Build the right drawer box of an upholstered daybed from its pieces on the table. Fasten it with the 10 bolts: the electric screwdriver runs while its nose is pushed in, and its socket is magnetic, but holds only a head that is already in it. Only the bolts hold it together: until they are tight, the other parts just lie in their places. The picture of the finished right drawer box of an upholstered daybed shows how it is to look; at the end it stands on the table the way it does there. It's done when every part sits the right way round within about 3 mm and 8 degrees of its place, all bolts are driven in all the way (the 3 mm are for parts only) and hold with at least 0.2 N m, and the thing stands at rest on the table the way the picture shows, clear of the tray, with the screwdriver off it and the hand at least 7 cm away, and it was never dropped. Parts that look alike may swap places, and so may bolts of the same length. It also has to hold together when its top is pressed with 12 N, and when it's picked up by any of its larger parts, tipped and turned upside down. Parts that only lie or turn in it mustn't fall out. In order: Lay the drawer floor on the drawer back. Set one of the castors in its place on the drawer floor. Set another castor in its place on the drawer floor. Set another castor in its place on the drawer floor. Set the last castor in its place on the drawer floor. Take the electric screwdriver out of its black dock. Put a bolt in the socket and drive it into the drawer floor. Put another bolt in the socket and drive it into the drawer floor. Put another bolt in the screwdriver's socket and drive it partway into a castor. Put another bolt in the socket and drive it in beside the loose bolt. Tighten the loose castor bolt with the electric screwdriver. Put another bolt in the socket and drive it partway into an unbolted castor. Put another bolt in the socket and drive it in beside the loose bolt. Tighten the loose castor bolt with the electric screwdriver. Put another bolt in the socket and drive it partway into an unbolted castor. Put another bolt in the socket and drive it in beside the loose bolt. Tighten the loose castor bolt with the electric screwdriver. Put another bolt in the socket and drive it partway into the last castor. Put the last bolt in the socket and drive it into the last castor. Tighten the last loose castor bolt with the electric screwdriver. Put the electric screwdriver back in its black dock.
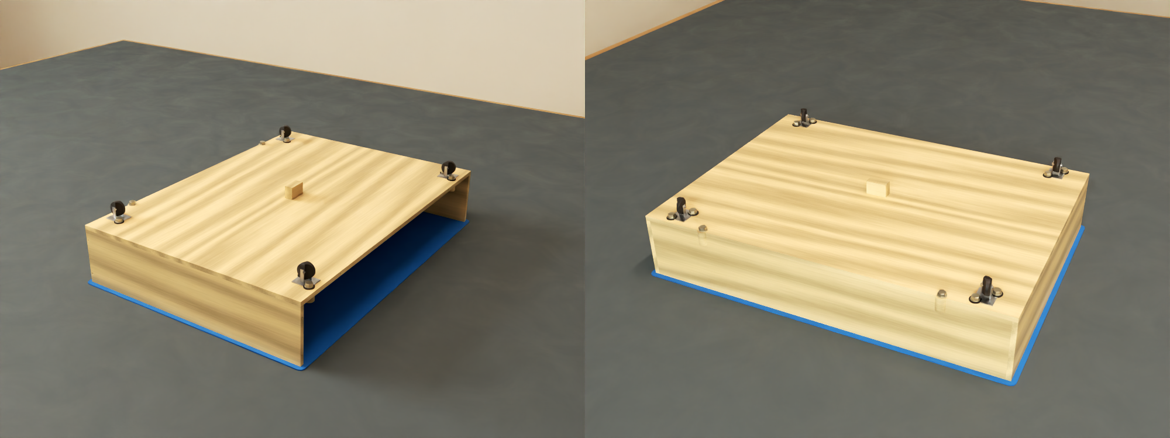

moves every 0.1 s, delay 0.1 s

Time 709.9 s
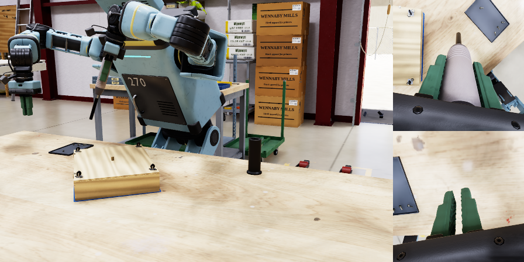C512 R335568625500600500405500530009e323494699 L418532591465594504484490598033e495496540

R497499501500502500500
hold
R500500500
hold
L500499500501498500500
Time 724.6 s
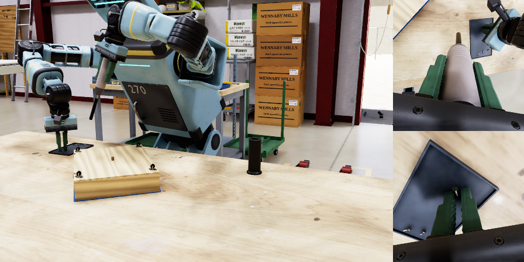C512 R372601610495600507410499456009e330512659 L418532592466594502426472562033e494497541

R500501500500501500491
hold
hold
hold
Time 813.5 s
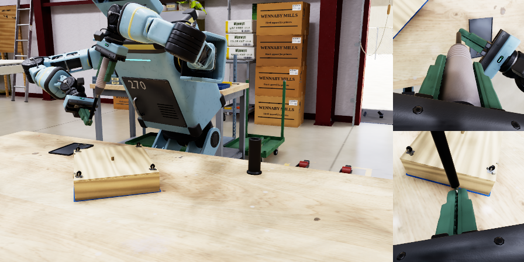C512 R404570593546548425425476439001e323529686 L418532592466594503427471562033e492501540

L501500500496511500500
L501500500494516501500
R500498500 L500501500494517501500
L500501500494517500500
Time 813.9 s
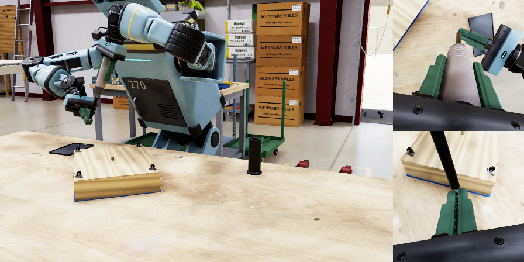C512 R404570593546549425425476439001e323529685 L418531592465594503437474573033e492501540

L500501500493517500500
L501501500493518500500
L501501500494518500500
L500501500494517500500
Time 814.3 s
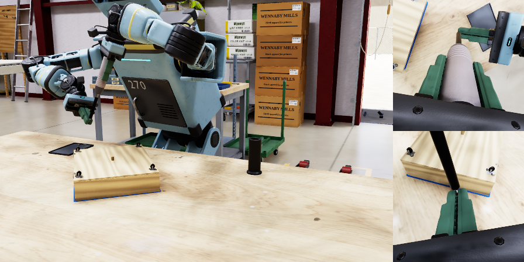C512 R404569593546549426425476438001e323529685 L418531592465593503459482589033e492503539

L500501500494517500500
R500500500 L500500500494517500500
R501499500499500499500 L500500500494517500500
L500500500494517500500
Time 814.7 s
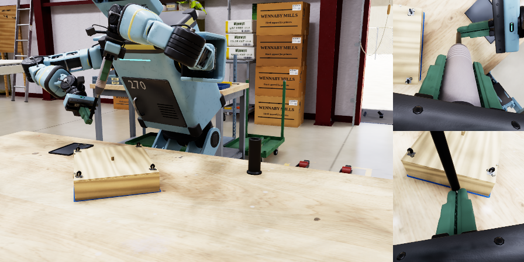C512 R404569593546548425425476438001e323529685 L418532591464593503484491598033e491504539

L500500500493517501500
hold
L500500500502495500500
R500499501500500500500 L500500500506485499500
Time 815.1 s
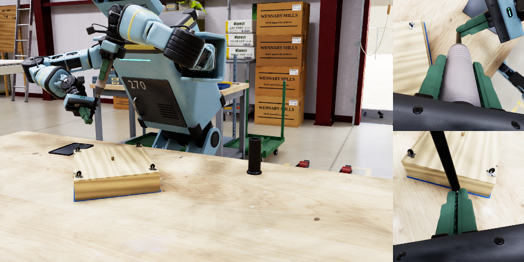C512 R404569593546548425425476439001e323529686 L418532591464593503506499600033e491505539

L500501500506483499500e502496500
R500500500 L500501500505487499500
R500501500 L500501500502493499500
hold
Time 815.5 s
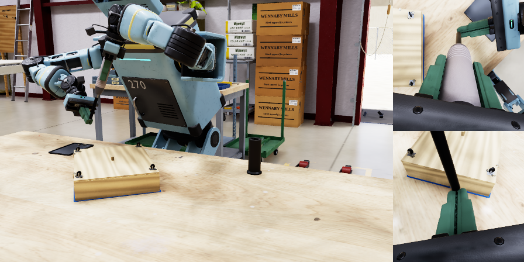C512 R404569593546548425425476439001e323529686 L418532591465593504485490598033e492504539

hold
hold
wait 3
R500501500
R499501500
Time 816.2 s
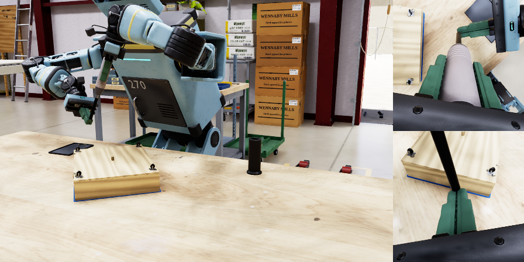C512 R404569593546548425425476439001e323529686 L418532591465593503483490598033e491504539

R499501500
hold
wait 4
L501498500
R500499500 L501498500499504500500
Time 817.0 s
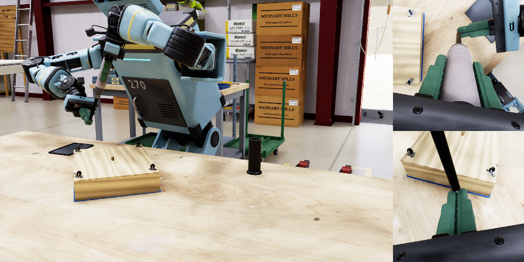C512 R404570593546548425425476439001e323530686 L418532591465593503483490598033e491504539

R501498500 L501498500498507500500
L501499500498505500500
hold
hold
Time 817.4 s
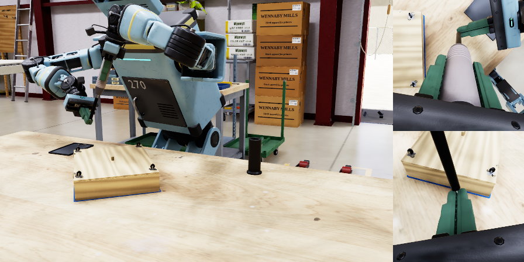C512 R404569593546548425425476439001e323529686 L418532591464593503490493599033e491504539

hold
hold
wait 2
R500500500500500500514
R500500500500500500509
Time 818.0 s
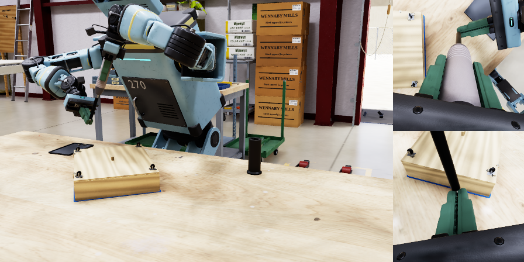C512 R404569593546548425425476439004e323529686 L418532591464593503490493599033e491504539

hold
hold
R499500501 L501498500
R496502505501501500500 L504494498
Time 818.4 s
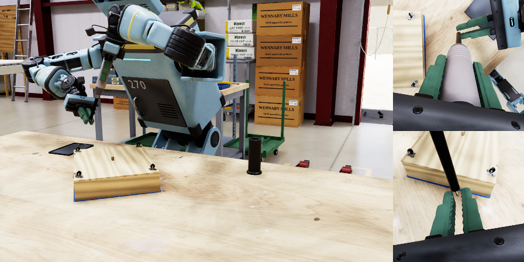C512 R404569593546548425425476439010e323529685 L418532591465594503490493599033e491504539

R492505509503503500497 L507491493500498500500
R490507512507506500505 L507494478501495498500
R490509513512509500500 L505499462502491496500
R491509513514511500500 L504504450502489495500
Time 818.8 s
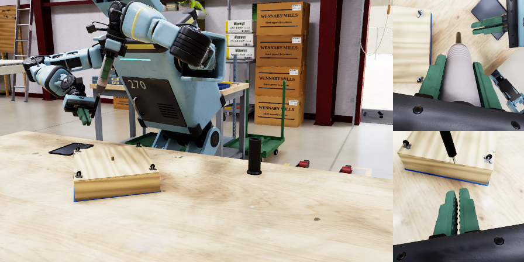C512 R401572597541554426421481442005e322528689 L421530585467594502484492598033e495504539

R492509513514512500500 L503506444502488495500
R493509513514512500500 L503505445502487495500
R493508513514511500500 L504504446502487495500
R493508514514511500500 L503504447502487495500e509500500
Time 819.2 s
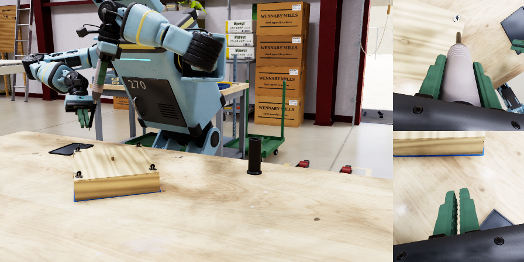C512 R397576603528569433411493455005e322526688 L422532561474597501465490593033e504507538

R493508514514512500500 L503505446502487495500
R494508514514512500500 L503504444502487495500
R494507514514511499500 L502505443502487495500
R493507514514511499500 L502504444501487495500
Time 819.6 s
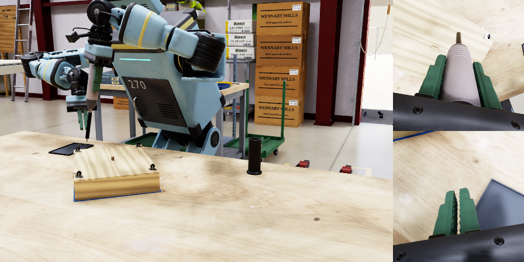C512 R394579609518582445404501471005e322524685 L424535536482598500447490584033e506508538

R492507514514511500500 L502504445501487495500
R493507514514511500500 L501503445502487494500
R494507514514512500500 L499502447502488495500
R493506514514512500500 L499504451501489496500
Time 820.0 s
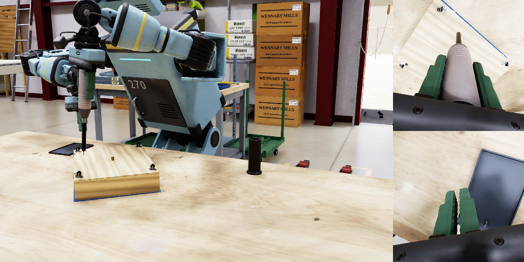C512 R391582615511592462401507489005e323522682 L425537511491600502430492571033e499507538

R493506515514511500500 L501508458500490496500
R494506515514511500500 L501511475500494497500
R494506516514511500500 L499511491499497499500
R494506516514512500500 L499506499499499500500e501500500
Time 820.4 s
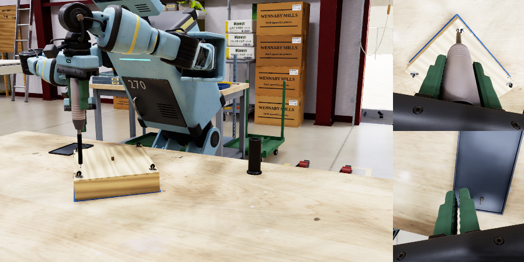C512 R388585622506598481401507508005e323521679 L425542496496600502422495562033e488506540

R494507516514512500500
R494507515514511499500 L499498501
R495507515514511499500
R495509514514511500500
